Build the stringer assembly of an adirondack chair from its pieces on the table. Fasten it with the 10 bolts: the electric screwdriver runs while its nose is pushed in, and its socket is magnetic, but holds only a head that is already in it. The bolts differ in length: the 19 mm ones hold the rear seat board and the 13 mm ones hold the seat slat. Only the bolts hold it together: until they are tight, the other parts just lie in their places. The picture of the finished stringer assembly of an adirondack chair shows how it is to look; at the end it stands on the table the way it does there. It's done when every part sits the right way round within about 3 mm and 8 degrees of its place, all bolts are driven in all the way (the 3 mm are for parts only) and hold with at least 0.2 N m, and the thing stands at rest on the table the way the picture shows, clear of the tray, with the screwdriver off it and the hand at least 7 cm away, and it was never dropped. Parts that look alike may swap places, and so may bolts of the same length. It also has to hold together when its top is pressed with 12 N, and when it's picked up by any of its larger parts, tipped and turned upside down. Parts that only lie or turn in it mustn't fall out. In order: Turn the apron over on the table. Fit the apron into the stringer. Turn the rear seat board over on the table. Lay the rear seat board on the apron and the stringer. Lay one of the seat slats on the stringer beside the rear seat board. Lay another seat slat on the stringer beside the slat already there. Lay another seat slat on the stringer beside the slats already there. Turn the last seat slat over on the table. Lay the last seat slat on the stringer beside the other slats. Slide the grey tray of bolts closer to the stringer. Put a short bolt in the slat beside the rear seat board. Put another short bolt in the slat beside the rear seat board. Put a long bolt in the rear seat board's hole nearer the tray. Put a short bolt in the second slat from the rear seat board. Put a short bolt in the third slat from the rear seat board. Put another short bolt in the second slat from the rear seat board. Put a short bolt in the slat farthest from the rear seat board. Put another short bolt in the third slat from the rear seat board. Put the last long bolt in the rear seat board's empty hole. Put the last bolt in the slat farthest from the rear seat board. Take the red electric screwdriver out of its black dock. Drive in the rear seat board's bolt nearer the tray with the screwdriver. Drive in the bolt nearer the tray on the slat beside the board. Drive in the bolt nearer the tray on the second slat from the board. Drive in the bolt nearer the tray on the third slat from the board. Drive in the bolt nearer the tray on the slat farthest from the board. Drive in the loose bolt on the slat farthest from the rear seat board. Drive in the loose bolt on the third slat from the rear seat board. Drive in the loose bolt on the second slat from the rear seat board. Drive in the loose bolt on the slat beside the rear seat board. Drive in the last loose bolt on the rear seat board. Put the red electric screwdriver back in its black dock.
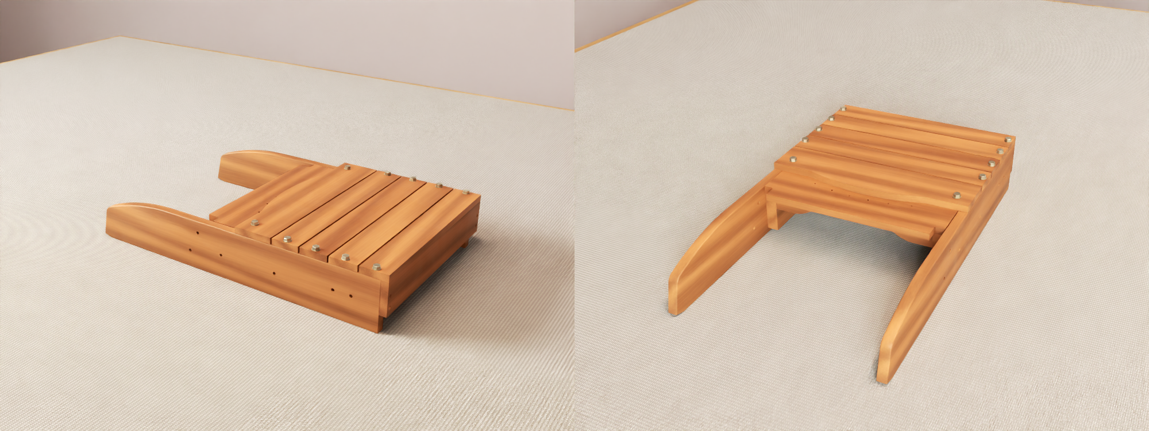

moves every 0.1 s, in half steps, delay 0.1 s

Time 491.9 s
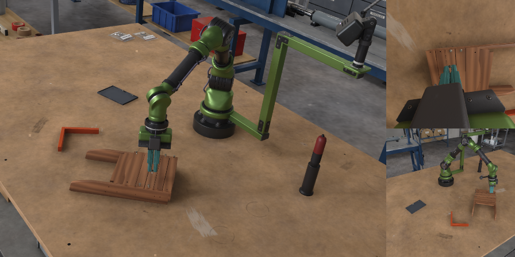C530 R492708536501599483400500494006e531616602

R516526476
R505520495496498499500
R500510500
R498502500500500500500
hold
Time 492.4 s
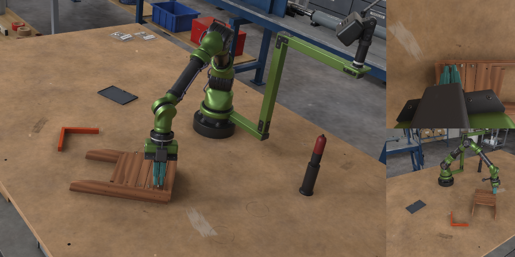C530 R495712531502598479401500490006e530617600

hold
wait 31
R500502500
R500504500
R500504500
R500504498
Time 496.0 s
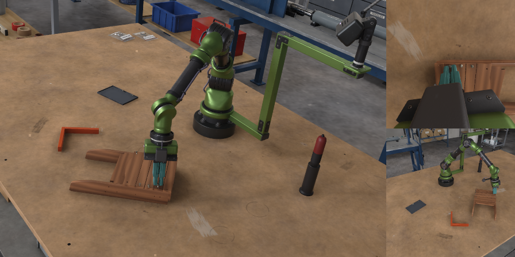C530 R495713531502598479401500490006e530618600

R500506498
R498506500
R498506500
hold
R500506500
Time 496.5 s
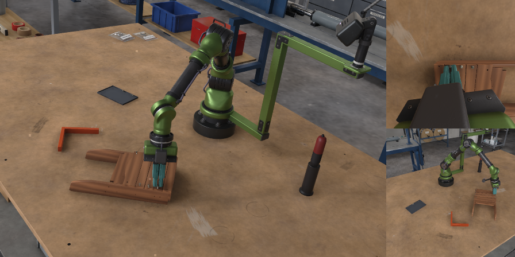C530 R495714531502598479401500490006e530618600

hold
hold
hold
hold
hold
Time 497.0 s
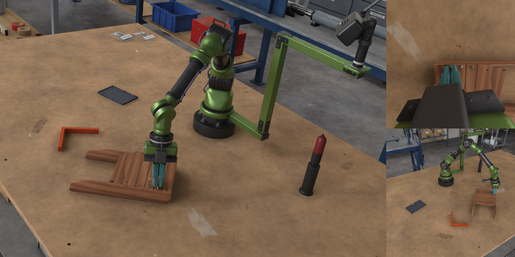C530 R495714531502598479401500490006e530618600

hold
hold
hold
hold
R500504500
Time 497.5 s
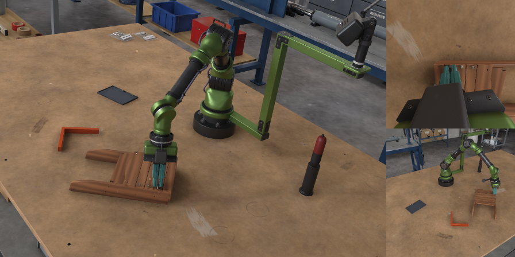C530 R495714531502598479401500490006e530618600

hold
R502504500
hold
R502502500
R502502502
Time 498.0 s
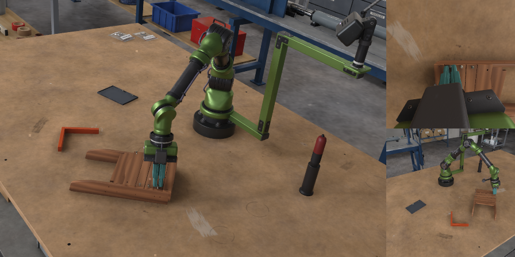C530 R495714531502598479401500490006e530618600

hold
R498500500
hold
R496500499
hold
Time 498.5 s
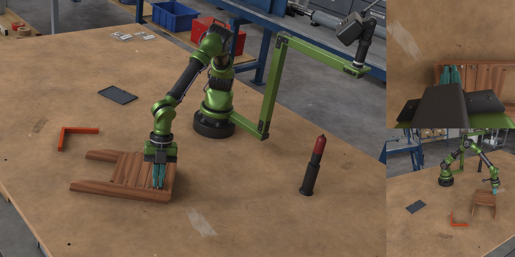C530 R495714531502598479401500490006e530618599

hold
R498500498
hold
R501500496
R503500496
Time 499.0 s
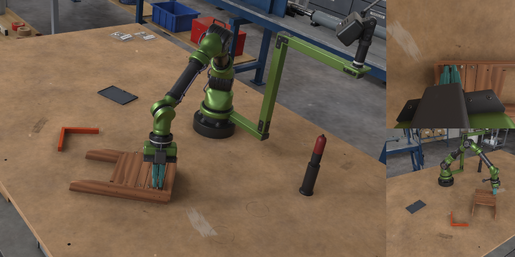C530 R495714531502598479401500490006e530618599

hold
R502500500
R504500503
hold
R500502502
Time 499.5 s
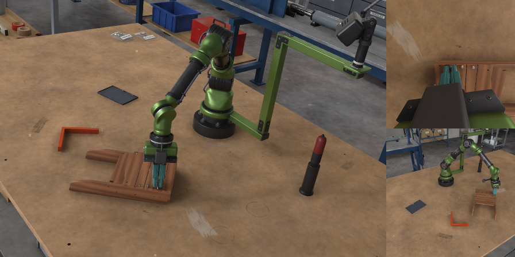C530 R495714531502598479401499490006e530618600

R500504500
R500504502
hold
hold
hold
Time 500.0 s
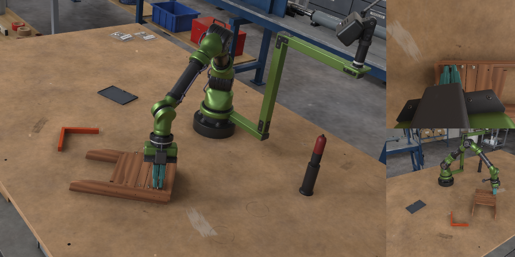C530 R495714531502598479401500490006e530618599

hold
hold
hold
hold
hold
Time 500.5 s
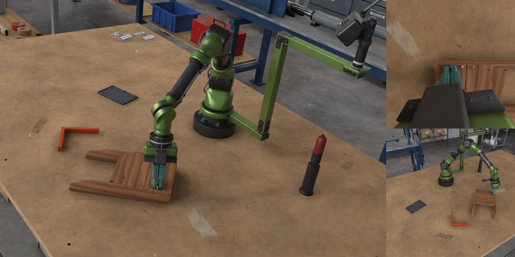C530 R495714531502598479401500490006e530618599

hold
hold
hold
hold
hold
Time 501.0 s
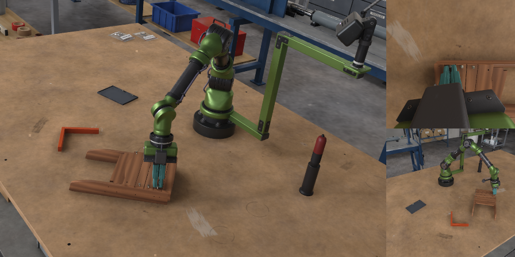C530 R495714531502598479401500490006e530618599

hold
hold
hold
hold
hold
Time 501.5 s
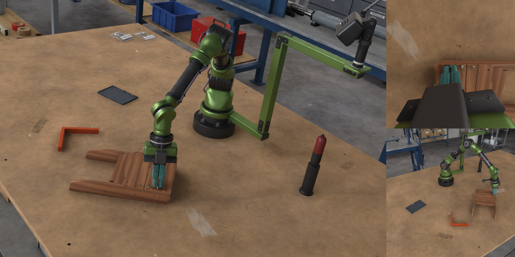C530 R495714531502598479401500490006e530618599

hold
hold
hold
hold
hold
